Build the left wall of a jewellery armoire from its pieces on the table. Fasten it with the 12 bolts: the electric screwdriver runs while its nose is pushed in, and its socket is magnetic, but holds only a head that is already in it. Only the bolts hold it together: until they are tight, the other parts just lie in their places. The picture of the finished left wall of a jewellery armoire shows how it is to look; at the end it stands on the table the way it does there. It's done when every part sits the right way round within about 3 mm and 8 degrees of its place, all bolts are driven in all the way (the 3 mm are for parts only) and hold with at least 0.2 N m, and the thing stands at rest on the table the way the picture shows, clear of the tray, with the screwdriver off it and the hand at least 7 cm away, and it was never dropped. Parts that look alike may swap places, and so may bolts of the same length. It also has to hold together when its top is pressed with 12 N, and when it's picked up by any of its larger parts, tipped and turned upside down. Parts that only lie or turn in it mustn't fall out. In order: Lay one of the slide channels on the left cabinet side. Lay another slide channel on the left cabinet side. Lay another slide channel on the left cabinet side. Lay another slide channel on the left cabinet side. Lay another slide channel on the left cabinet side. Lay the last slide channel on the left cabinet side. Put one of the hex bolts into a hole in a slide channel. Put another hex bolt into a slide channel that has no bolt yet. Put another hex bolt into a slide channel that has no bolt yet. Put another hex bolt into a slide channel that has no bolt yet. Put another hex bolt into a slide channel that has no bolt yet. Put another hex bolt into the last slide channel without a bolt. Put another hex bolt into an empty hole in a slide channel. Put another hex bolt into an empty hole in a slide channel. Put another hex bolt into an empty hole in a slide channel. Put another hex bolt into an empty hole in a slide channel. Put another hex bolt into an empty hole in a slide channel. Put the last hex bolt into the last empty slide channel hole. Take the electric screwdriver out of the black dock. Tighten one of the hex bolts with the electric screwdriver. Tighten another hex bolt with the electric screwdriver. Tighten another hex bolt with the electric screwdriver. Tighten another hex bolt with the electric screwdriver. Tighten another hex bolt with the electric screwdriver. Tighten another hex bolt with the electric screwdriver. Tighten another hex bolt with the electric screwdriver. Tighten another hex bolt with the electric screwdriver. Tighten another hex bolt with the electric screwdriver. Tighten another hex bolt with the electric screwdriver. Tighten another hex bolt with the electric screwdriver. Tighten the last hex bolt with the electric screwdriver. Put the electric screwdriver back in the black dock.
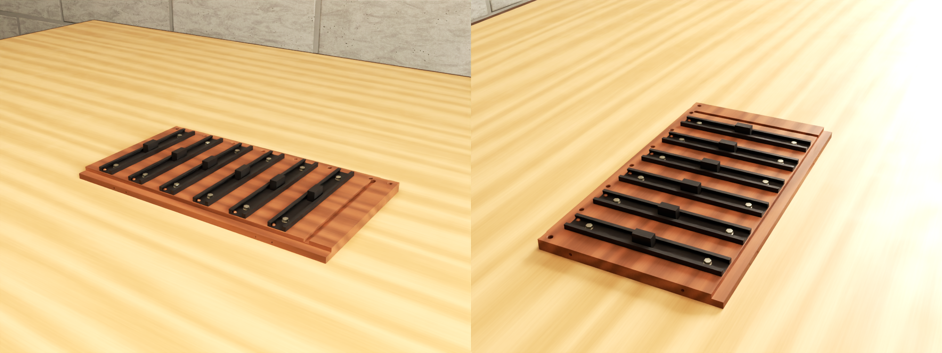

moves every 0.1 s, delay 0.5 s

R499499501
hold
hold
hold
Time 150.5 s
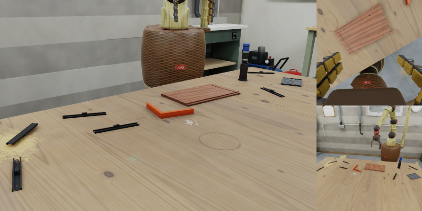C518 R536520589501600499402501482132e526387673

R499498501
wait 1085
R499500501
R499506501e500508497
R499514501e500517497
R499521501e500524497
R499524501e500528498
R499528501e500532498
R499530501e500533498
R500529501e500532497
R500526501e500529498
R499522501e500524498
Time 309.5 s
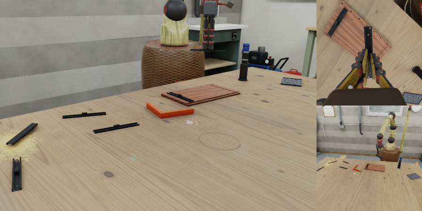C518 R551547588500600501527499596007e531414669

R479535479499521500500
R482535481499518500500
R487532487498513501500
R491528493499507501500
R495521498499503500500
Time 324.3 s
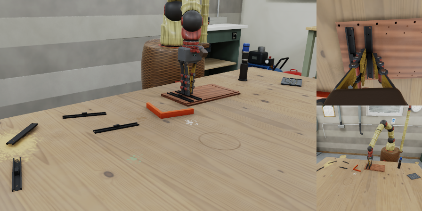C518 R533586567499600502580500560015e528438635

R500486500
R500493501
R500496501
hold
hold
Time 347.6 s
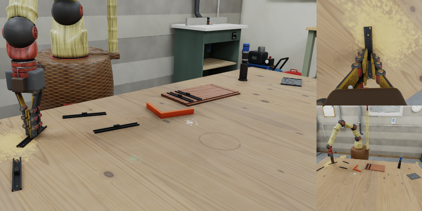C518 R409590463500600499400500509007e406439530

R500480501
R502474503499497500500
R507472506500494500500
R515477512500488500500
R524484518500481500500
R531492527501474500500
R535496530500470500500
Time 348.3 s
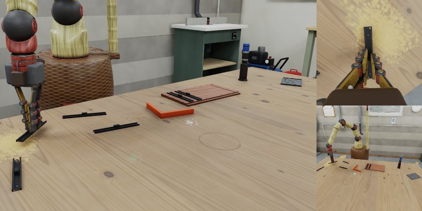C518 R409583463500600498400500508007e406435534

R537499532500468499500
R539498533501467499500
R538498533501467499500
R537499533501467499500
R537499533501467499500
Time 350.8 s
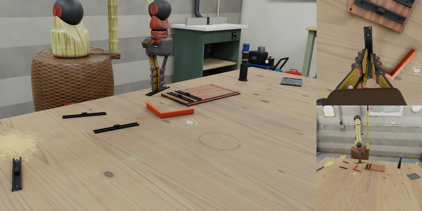C518 R506576544500600501592501460007e449425576

R539499532501468499500
R536500529500470499500
R532503526500473499500
R523508520501480499500
R514513513501488499500
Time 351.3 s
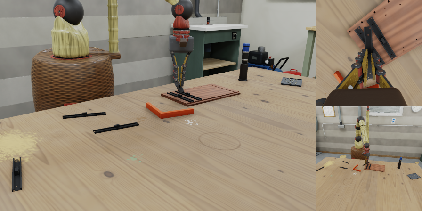C518 R527576562499600501598501520007e460428584

R506514506501494499500
R502512502
R499508501
R498504501
R499501501
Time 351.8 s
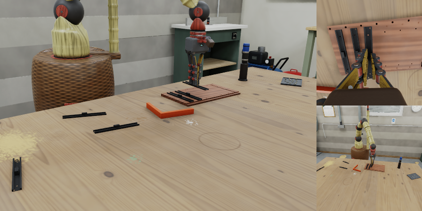C518 R541580574499600501581501559007e470434589

hold
hold
hold
hold
hold
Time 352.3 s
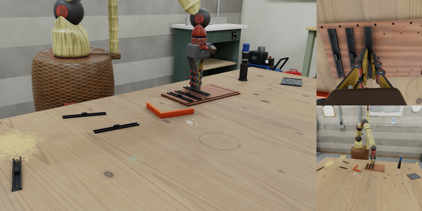C518 R542585575499600501580500560007e472437588

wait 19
R498499500
R497501499
R497502499
R498502500
R499501501499499500500
R499500501
R499500500
R499500500
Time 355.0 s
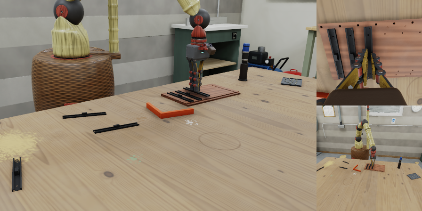C518 R542586574499600501580500560007e472438588

R499500500
R498500500
hold
hold
hold
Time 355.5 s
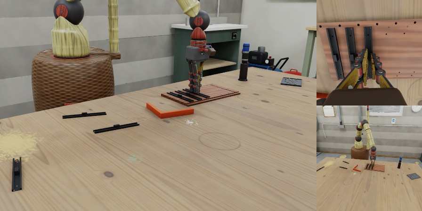C518 R542587574499600501580500561007e473438588

hold
hold
hold
hold
hold
hold
R499500500
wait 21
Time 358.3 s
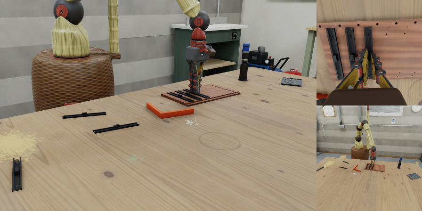C518 R541587574499600501580500561007e473439588

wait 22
R499499500500500499508
hold
hold
R499499500499500500500
hold
hold
hold
hold
hold
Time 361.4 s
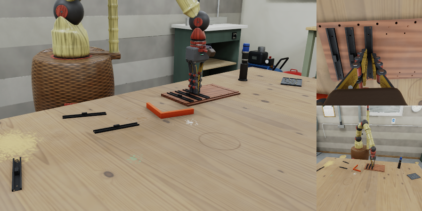C518 R542587574500600501580500561015e473438588

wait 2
R498498501
R498496501
R499489501
R500482501
R496478497500502500500
R491477492500505500509
R484481483500510500500
R478487475500514500500
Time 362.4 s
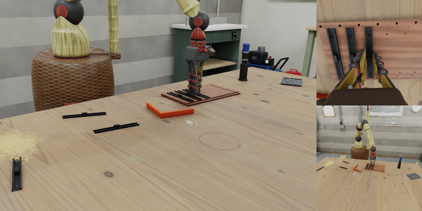C518 R541587574499600501580500561015e472437588

R473494469500517500500
R472497466500519500500
R471499465500520501500
R470499464500520501500
R469498464499520500500
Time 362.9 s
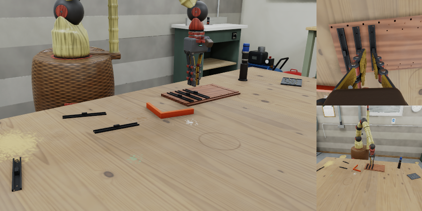C518 R537577569500600501586500552017e464431586

R468497464499520500500
R467498465499520501500
R468498465499520501500
R469499465499520501500
R469499464499520501500
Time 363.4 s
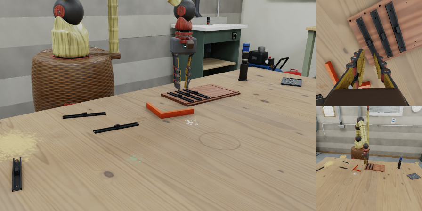C518 R523576549500600502598499519024e456428577

R469500464499520500500
R469500464499520500500
R469500464499520501500
R470499464499520501500
R471499464499520501500
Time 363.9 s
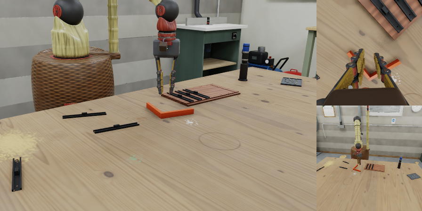C518 R506576530501600502598500481024e449427568

R471498464499520500500
R470499464499520500500
R469499463499520501500
R471500465500519501500
R473502469500517501500
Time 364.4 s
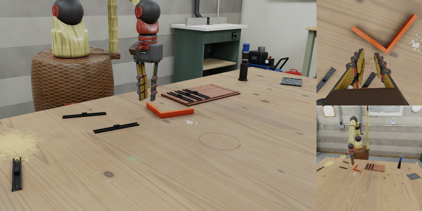C518 R491577509501600502585500447024e442428558

R479503475499514501500
R484504482499510500500
R491503490499506500500
R496503497
hold
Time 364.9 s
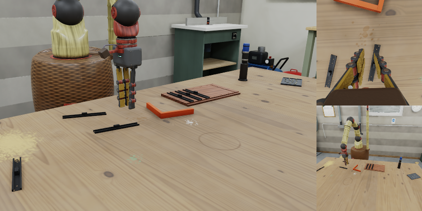C518 R475577489502600502560500420024e436431548

R499499501
hold
hold
hold
hold
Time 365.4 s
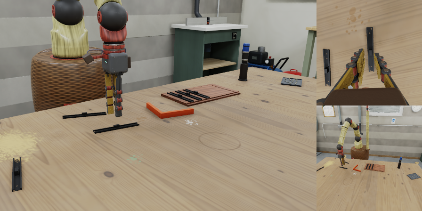C518 R470580482501600501549500413024e434433545

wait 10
R499499501499500500492
R499501500
R499505500500500500500
R499510499
R498513498
R498513498
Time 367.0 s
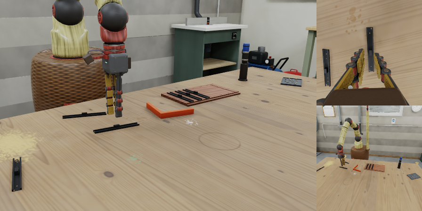C518 R470580482501600500549500413024e434433545

R499511499
R499509500
R498506501
R499503501
hold
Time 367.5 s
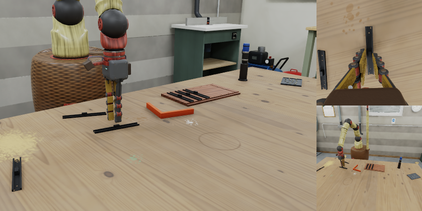C518 R469586481501600501549500413016e436436541

hold
hold
hold
hold
hold
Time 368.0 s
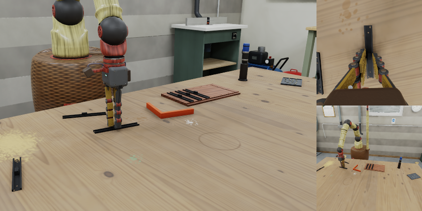C518 R469590481501600501549500413016e437438540

hold
hold
hold
hold
hold
hold
hold
R499498501500500500491
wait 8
R499499501
hold
R499499501500500500497
hold
hold
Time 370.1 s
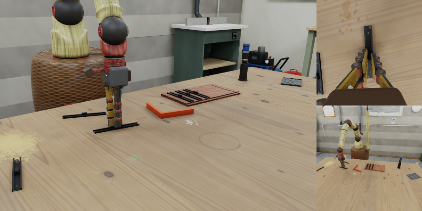C518 R470590481501600500549500413008e437438540

hold
R499496500
R499493500
R499485500
R500477501
R502473504500502499500
R506473509500504500500
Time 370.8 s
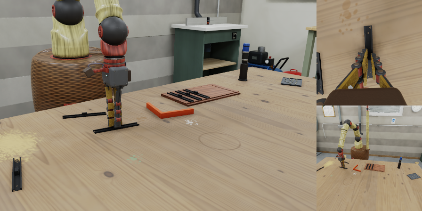C518 R469589481501600501549500413007e437438540

R513479518500507500500
R520486527500510500500
R526493533500513500500
R530496535500515500500
R531498537501516500500
